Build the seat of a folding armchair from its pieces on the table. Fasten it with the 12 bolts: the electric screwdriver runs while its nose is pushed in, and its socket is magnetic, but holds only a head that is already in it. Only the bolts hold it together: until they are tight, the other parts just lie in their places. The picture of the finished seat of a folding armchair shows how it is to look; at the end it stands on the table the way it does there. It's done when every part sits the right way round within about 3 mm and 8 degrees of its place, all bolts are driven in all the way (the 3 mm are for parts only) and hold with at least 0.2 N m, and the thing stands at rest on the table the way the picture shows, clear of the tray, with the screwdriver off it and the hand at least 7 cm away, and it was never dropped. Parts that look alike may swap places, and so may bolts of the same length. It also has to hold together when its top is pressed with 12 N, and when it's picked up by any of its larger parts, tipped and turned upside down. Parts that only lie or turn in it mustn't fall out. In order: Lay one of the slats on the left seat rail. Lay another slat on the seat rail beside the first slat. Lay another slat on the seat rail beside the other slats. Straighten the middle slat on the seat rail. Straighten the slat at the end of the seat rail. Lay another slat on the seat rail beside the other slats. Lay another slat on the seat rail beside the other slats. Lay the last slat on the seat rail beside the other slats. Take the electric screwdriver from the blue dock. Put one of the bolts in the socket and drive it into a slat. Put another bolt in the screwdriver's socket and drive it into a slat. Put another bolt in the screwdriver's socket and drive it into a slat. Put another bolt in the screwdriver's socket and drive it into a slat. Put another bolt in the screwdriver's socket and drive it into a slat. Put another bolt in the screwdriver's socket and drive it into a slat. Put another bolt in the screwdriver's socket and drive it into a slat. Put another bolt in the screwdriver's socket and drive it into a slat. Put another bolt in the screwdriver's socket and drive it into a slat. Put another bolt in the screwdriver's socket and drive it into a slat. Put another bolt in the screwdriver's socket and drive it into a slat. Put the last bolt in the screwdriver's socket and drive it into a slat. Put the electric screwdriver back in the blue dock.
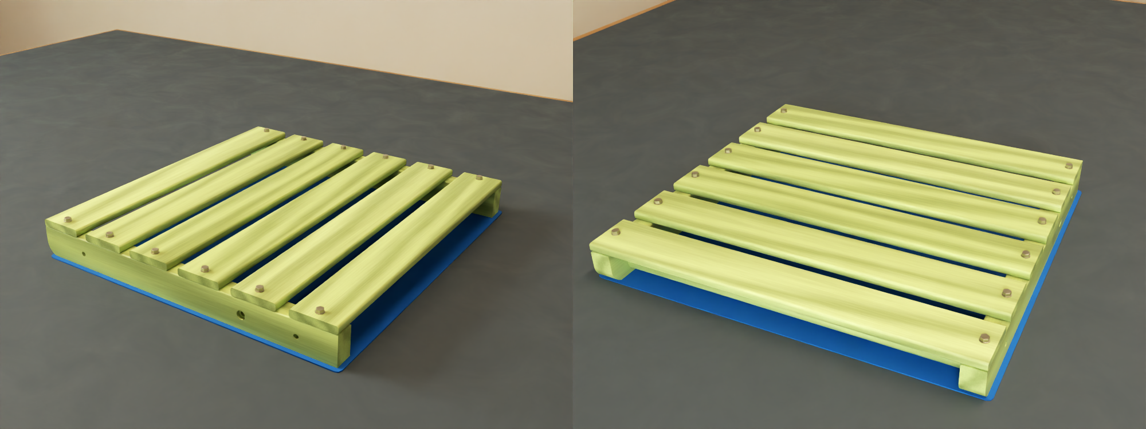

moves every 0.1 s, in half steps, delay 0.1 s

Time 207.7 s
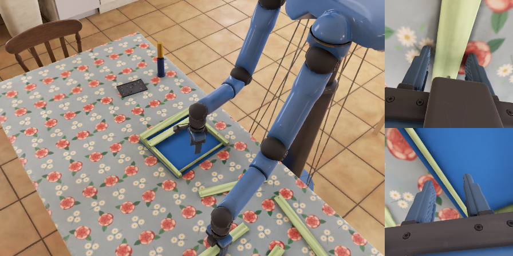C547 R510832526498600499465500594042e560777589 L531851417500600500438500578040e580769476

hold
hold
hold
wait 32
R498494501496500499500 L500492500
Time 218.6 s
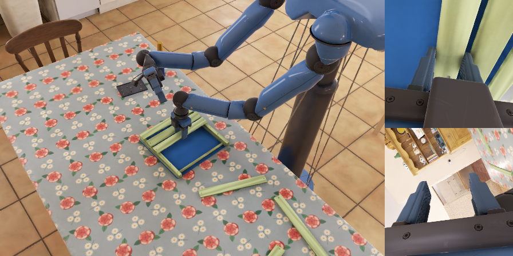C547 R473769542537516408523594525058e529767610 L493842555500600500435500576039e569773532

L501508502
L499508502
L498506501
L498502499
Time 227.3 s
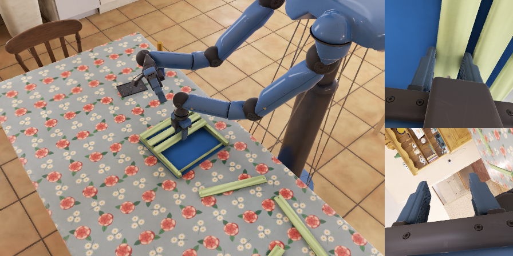C547 R473769542537516408523594525058e529767610 L493844555500600500435500576039e569773532

hold
L503498503
L503498505
L501498504
L497498503
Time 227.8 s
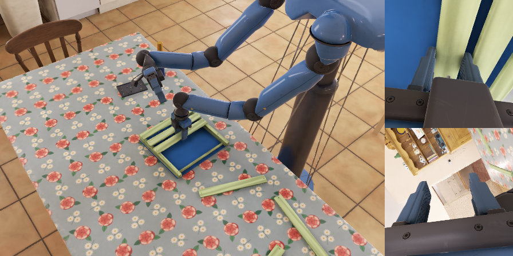C547 R473769542537516408523594526058e529767610 L493844555500600500435500576039e569773532

L498500499
L501500498
L504500499
L505500504
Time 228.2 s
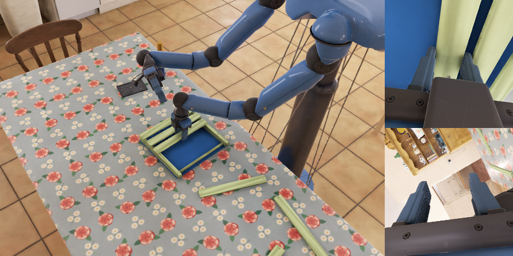C547 R473769542537516408523594525058e529767610 L493844555499600500435500576039e569773531

L503500505
L498500506
L498500501
L496500499
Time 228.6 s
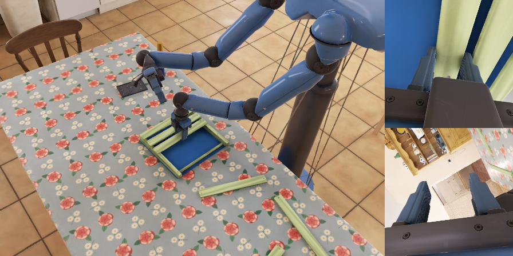C547 R473769542537516408523594526058e529767610 L493844555500600500435500576039e568773532

L501500498
L502500499
L503500503
L502500507
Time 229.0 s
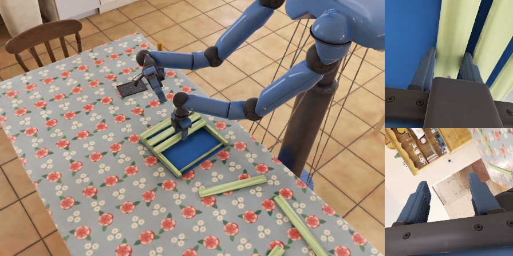C547 R473769542537516408524594525058e529767610 L493844555500600500435500576039e569773532

L501502504
hold
hold
hold
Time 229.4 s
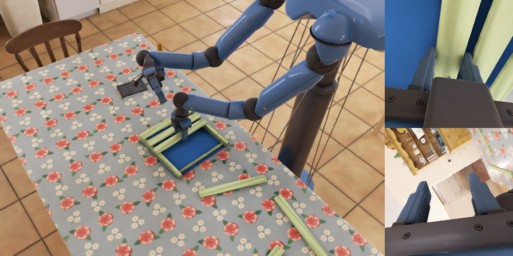C547 R473769542537516408523594526058e529767610 L493844555500600500435500576039e568773532

hold
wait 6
L501498502
L501496502
L503498503
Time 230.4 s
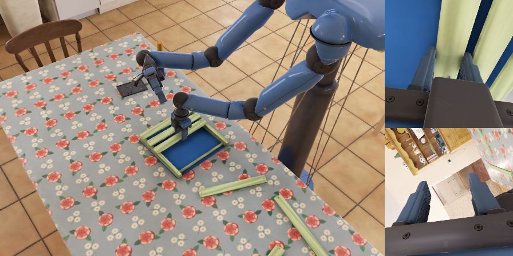C547 R473769542537516408523594526058e529767610 L493844555500600500435500576039e569773532

hold
L501498504
L498498506
L497500503
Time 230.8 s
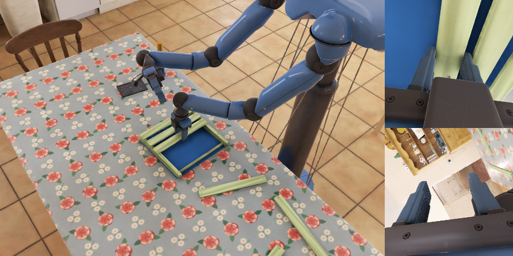C547 R473769542537516408523594526058e529767610 L493844555500600500435500576039e568773532

L496500499
L501500498
L504500501
L505500506
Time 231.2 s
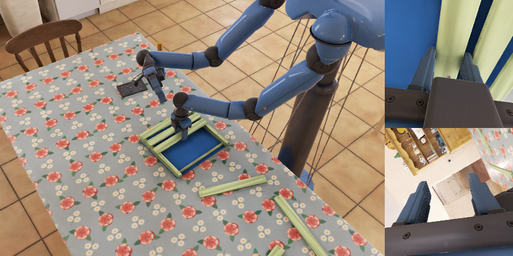C547 R473769542537516408523594525058e529767610 L493844555500600500435500576039e569773532

L502500507
L498498506
L496498501
L499498498
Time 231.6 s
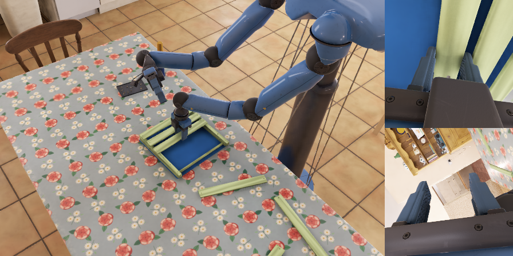C547 R473769542537516408523594526058e529767610 L493844555500600500435500576039e569773532

L501500496
L504500501
L505500504
L501502504
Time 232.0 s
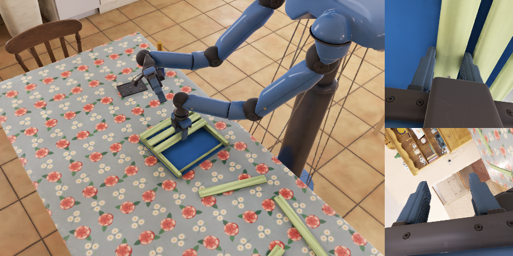C547 R473769542537516408524594525058e529767610 L493844555500600500435500576039e569773532

L498502506
L499500502
L502502501
hold
